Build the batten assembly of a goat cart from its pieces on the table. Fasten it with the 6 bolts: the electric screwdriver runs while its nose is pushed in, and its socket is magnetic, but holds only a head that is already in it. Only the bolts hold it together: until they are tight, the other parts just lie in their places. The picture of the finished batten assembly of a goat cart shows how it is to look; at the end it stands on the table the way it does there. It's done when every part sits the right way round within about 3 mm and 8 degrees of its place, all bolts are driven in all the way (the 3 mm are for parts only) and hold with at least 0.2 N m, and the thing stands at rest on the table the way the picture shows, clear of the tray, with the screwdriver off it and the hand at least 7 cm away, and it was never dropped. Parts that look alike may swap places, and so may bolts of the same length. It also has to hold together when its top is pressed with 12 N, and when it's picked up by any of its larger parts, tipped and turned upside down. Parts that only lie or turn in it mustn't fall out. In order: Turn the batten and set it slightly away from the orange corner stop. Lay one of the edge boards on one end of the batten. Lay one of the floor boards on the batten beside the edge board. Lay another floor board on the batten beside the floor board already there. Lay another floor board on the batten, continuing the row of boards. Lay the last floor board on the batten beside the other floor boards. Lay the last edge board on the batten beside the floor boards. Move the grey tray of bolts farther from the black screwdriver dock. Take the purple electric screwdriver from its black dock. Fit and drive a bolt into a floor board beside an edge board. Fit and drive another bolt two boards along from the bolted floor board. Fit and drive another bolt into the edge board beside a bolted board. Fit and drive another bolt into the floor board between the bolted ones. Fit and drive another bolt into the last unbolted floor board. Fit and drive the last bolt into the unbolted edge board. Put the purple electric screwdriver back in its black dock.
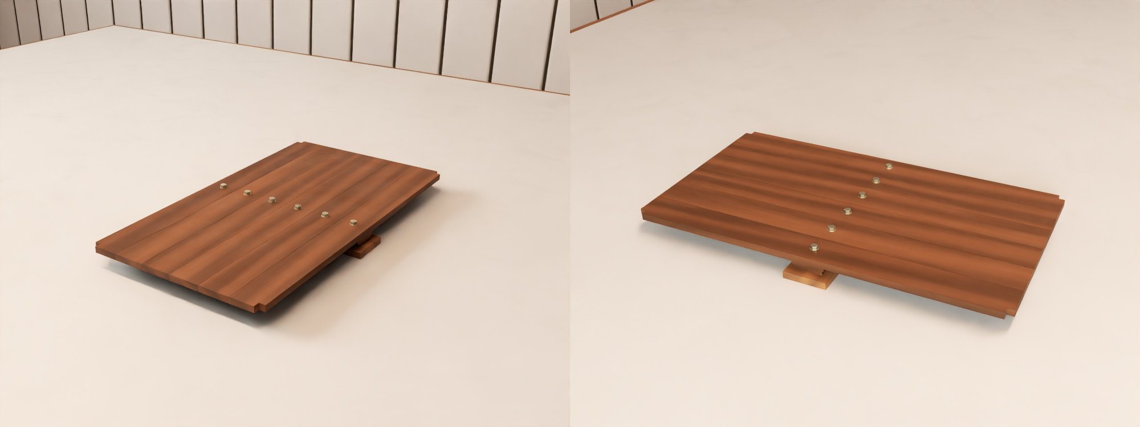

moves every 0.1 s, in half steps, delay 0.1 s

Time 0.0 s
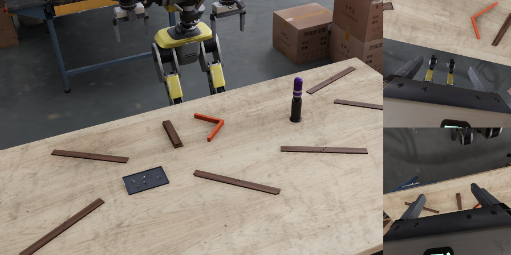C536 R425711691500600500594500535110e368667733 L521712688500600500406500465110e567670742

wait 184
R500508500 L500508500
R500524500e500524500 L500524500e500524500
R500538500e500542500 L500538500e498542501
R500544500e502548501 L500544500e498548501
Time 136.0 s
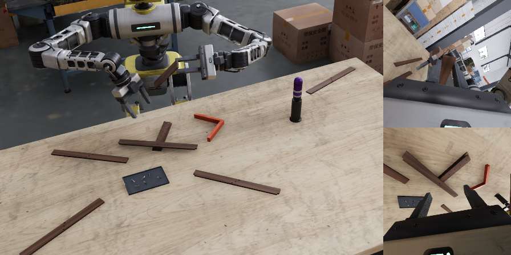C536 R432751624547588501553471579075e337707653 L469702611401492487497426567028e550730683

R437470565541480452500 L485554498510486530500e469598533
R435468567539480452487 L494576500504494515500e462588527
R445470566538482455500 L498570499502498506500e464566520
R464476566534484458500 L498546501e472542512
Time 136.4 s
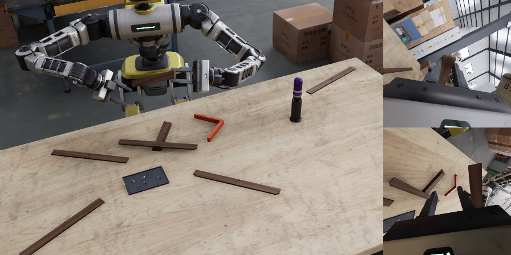C536 R418745638572561532524434571047e322714668 L466715611406475477506422562028e542749689

R496494555523488471500 L498522501
R525512539511494487500
R536518526
R529516517502498499503 L500500500
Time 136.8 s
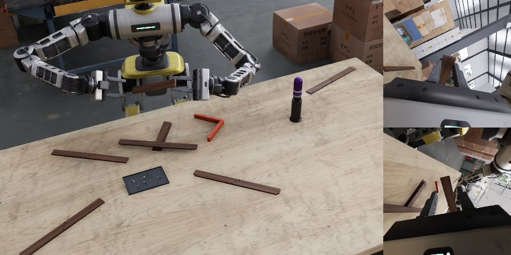C536 R419745649579542545507422562047e321719671 L466719611406475477506422562028e541751689

R517510508
R505504503
R500500500500500500496
R500500500
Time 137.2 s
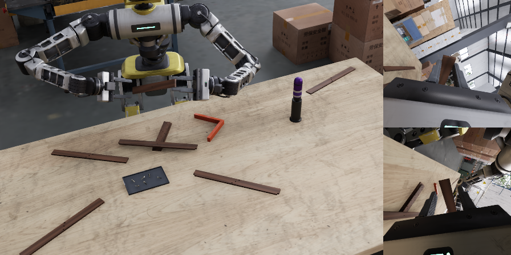C536 R422746651578542546506421561050e322719670 L466719611406475477506422562028e541751689

hold
hold
hold
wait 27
R507504504
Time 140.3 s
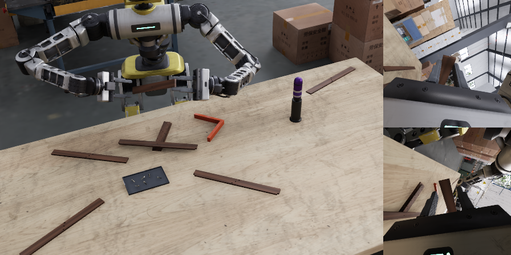C536 R422746651578542546506421561046e322720670 L466719611406475477506422562028e541751689

R515510508499502498500
R517512510
R515510508
R512506505
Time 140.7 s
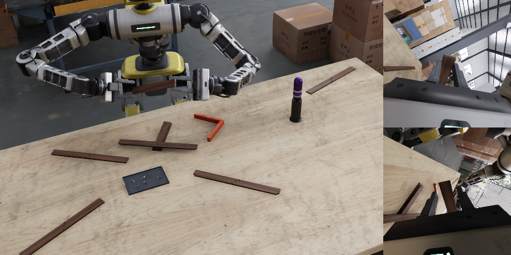C536 R425749652579541545506421562046e323721669 L466719611406475477506422562028e541751689

R507504504
R505504503
R505504503
hold
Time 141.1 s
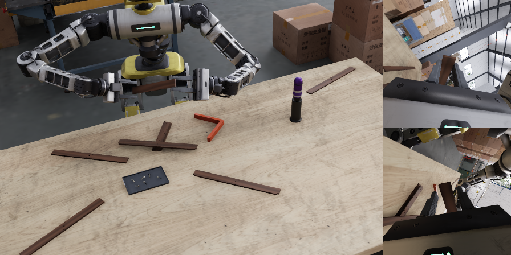C536 R427749653579541545506421561046e323722668 L466719611406475477506422562028e541751689

hold
R500500500500500500469
hold
hold
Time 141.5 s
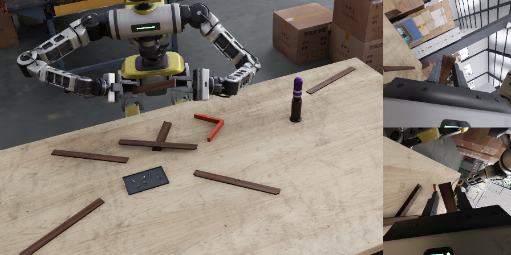C536 R427750653579541545506421561028e323722668 L466719611406475477506422562028e541751689

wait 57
L500500500500500500518
hold
hold
hold
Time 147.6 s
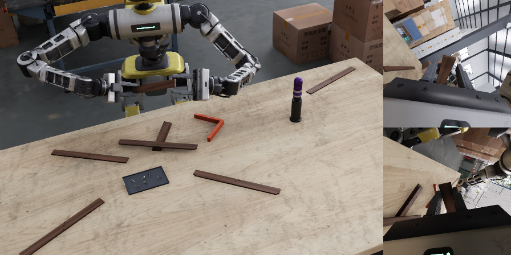C536 R427750653579541545506421561028e323722668 L466719611406475477506422562046e541751689

L503502503
L513508509e497512513
L527514518e495522526
R502500499 L541522528e498526540
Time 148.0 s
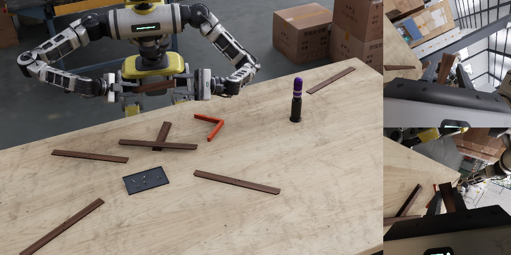C536 R427750653579541545506421561028e323722668 L469721613406475477506422562046e540753692

L545524544498498499500
L536524565495494497500e518516576
R504496499502500501500 L527524578492492494500e510522591
R514488498512504505500 L525528576489488489500
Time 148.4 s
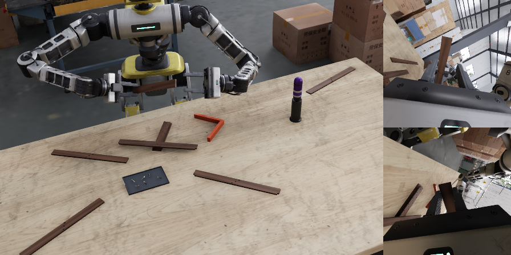C536 R427749653579541545506421561028e324722668 L478726626406477474501424565046e543758709

R529480494523508510500 L523528556486484487500
R543468491535510515500 L517522508489488490500
R555460487544512519500e545484451 L512514466493494496500
R560460484547514523500 L509512450495496497500
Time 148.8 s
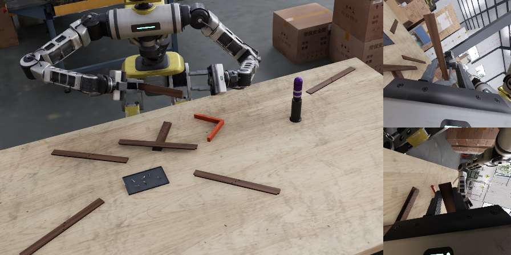C536 R436743651578538550520410538028e331720660 L482731629408481467490429570046e544758716

R560460486547514523500 L506512453495494495500
R561460488547514521500e552508461 L501510456495494497500
R561460488547514521500e556524469 L495506458497496497500
R560458486547514521500e557524472 L492504456497496497500
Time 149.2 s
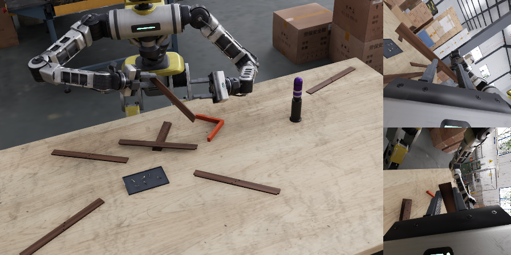C536 R450734648577532555538407501028e343721650 L482733619408482465486432572046e541760708

R557460487544514519500e552516478 L486504456497496497500
R543472491535512515500e539514483 L467500455498496499500
R526480495521508509500 L449492458
R512488499509504504500 L441490466
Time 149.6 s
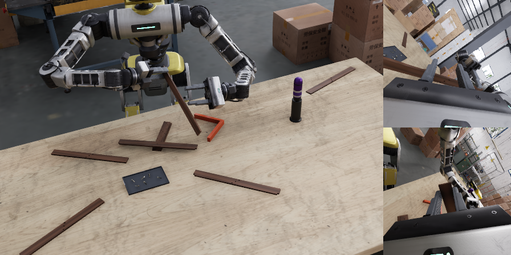C536 R459727646578526556547416473028e352723646 L475733609409482463483434573046e536761699

L443488474
L456490483
L473494491
L487498497
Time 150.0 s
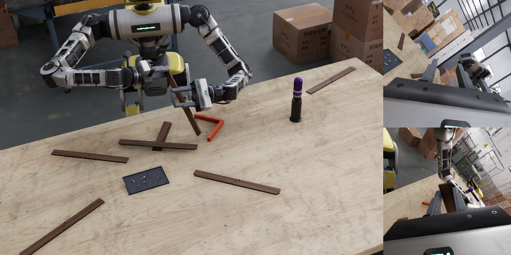C536 R460727646579526556547416472028e352723646 L465731605409482463483434573046e532761693

L498498499
hold
hold
hold
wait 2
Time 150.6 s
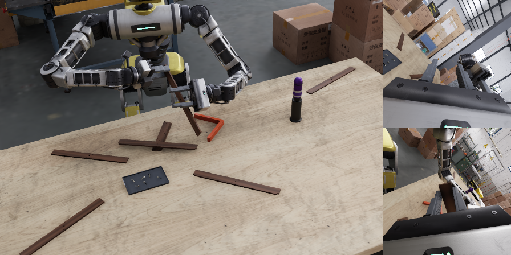C536 R460727646579526556547416472028e352723646 L465731605409482463483434573046e532761692

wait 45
L507502504
L521504509e514492515
L541506516
L560512523
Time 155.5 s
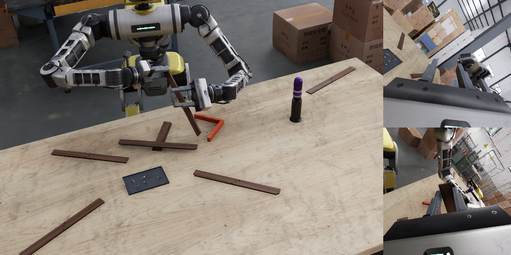C536 R460726646579526556547416472028e352722646 L468731606409482463483434573046e535760696

L568516531499502496500
L573512534497504490500
L566508536496508478500
L552506540493514458500
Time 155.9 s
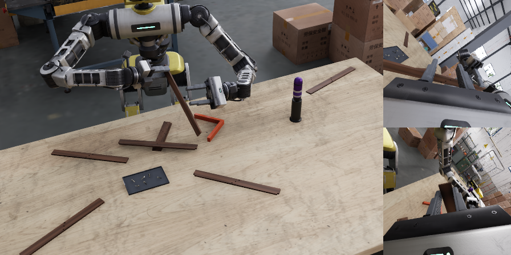C536 R460727646579526556547416472028e352722646 L483734613407487465481436574046e542757703

L542502541490518447500
L538500540489520445500
L536500540489522445500e544432494
L537502538489522443500
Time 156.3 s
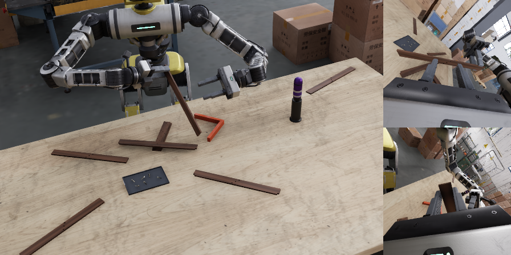C536 R460727646579526556547416472028e352722646 L493735622405522477469452582046e554742703

L539502537489520443500
L539500537489520445500
L539500537489520445500
L542500534489520445500
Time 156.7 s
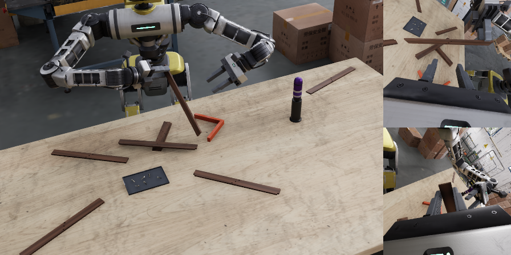C536 R460727646579526556547416472028e352722646 L501735630420559488467474591046e559730702

L542498534489520445500
L540496535490518447500
L535496530490516455500
L524498520494512469500
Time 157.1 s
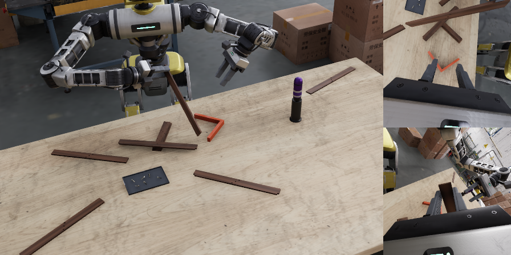C536 R460727646579526556547416472028e352722646 L511734638449585490473495596046e561723702

L513500511497506482500
hold
hold
L500500500
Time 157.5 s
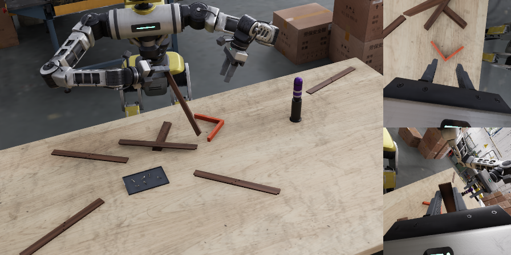C536 R460727646579526556547416472028e352722646 L513734640459591490477500597046e561722702

hold
hold
B500500503
R506500500500498500500 L506500507500498500500 B500500515
R520500505500494500500 L520500520500494500500 B500500532
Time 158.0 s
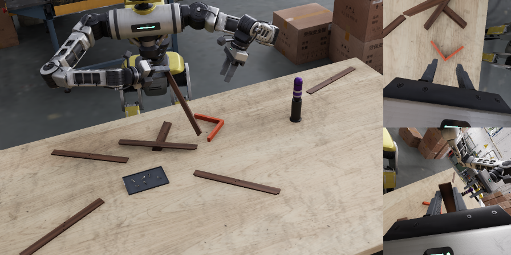C536 R461727646577526558548416473028e354722644 L515734642459591489475500597046e562722705

R533500514500488500500 L534500532500490500500 B500500548
R536500517500486500500 L537500538500488500500 B500500557
R528500513500490500500 L527500532500490500500 B500500559
R515500508 L513500517e503460541 B500500554
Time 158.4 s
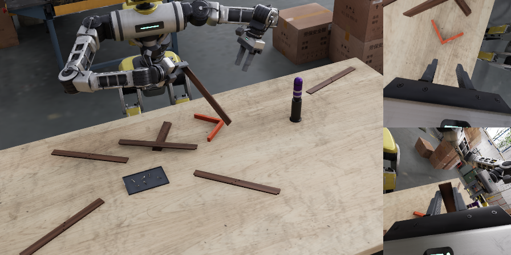C536 R481727656560526576553416486028e379723631 L535734664463591480452500588046e566713740

R499500498 L498500501 B500500542
R484500488500506500500 L486498479500506500500 B500500525
R472500479500512500500 L477500461500512500500
R467500478500514500500 L473500453500512500500
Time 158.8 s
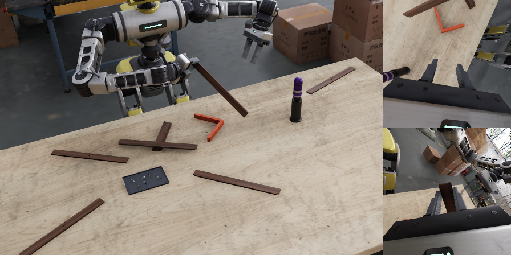C536 R485727658557526578554417489028e383723627 L538734669463590478448500586046e565717745

R473500482500510500500 L478500464502510499500
R485500492 L489500482
L496500493
hold
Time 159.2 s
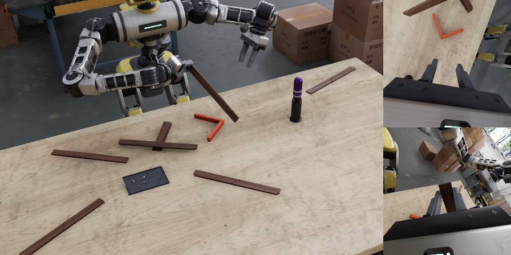C536 R481727655560526575553417486028e378723627 L534734664463591480452499588046e565721736

hold
hold
R499498498499502498500 L500500500
hold
R501502502500498500500
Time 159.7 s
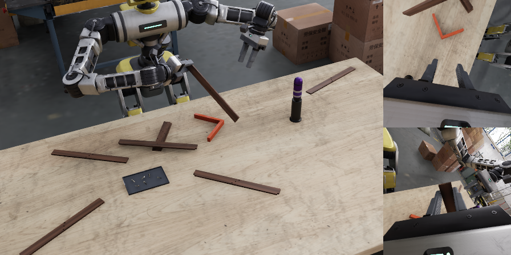C536 R481727655561526575553416486028e377723627 L534734664463591480452500588046e565721736

R501502502501498502500
hold
hold
hold
hold
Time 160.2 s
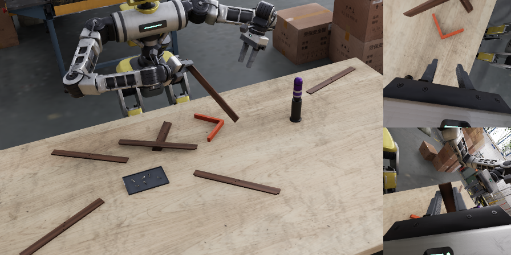C536 R481727655560526575554417486028e378723627 L534734664463591480452500588046e565721736

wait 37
R500490500 L494502500499504496500
R500474500 L478506496495512491500
R503462495502508506500 L458512490489524482500
R504462482503522518500 L439516487484536471500e498500468
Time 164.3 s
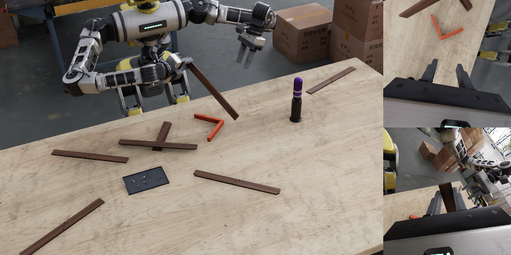C536 R481722655562527574555418484028e378720627 L529736663468592480462507592046e564722733

R505472472505534528500 L423520483482544463500
R507484465507540533500 L414522480479548462500e491502434
R507496463507542535500 L411522478479550462500e487494427
R507500463507542535500 L413520476479550462500e483486420
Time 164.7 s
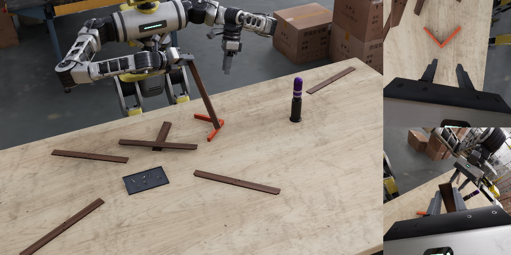C536 R483718648572540557566434463028e373708626 L511740659487596474501527596046e562722719

R505502464505542534500 L413520476479550462500e475480416
R503506464505542536500 L415520477479550462500e468476411
R503506464507542535500 L413516478479550462500e459466408
R503506464507542535500 L409516479479550462500e447460404
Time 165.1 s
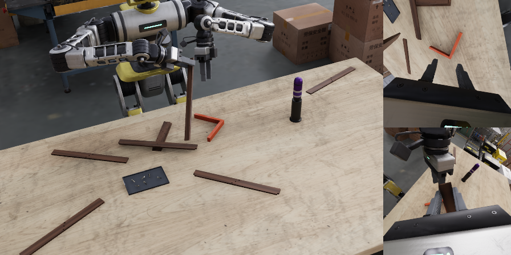C536 R484719640574558536565455439028e372693627 L492745654503592461546534582046e555716699

R501504465505542536500 L407518479479550462500e435458405
R499508467505542536500 L409520479479550462500e426458410
R499506465507542535500e532434520 L411520478479550462500e416454419
R499504465507544535500 L409518479479550462500
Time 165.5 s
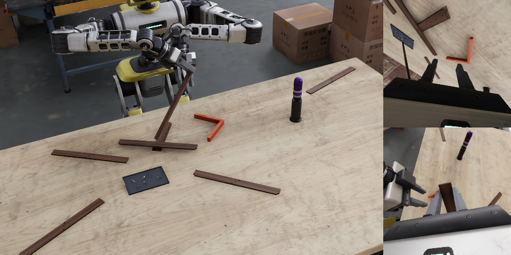C536 R484721632564575517551476418028e377678631 L471749649511582444582525552046e538707679

R498502468505544536500 L409516477479550462500
R497508466506542538500 L413520478482548463500
R497506466507542535500 L424516479483540469500
R496508468507542535500 L444512486488528478500
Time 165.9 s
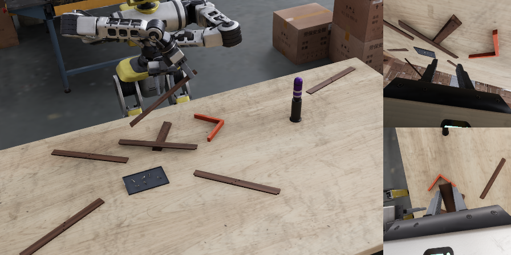C536 R483722625544590504526492404028e388667635 L452753644509570429598505517046e517702668

R496512470505542536500 L467506492494518487500
R497516472505540536500
R495526472505540536500 L498502501
R495544472507540533500e575506517
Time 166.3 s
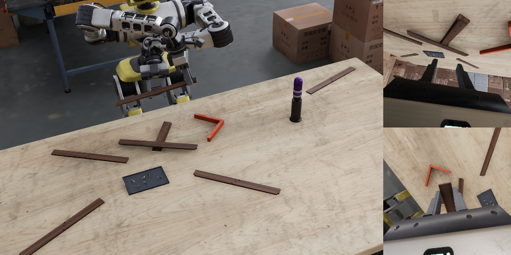C536 R482726618518598499495500400028e403665638 L448754643507567426600499509046e512702666

R496566476505532526500e569506519 L500500500
R497586488502516514500e546510510
R497600497e529520499
R498604501e523528494
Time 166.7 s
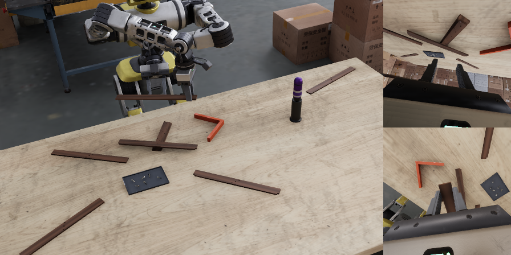C536 R481744615505600500480501402028e414668640 L448754643507567426600500509046e513702666

R501604502500500500500
R502600499e526542489
R503594495
R500582494
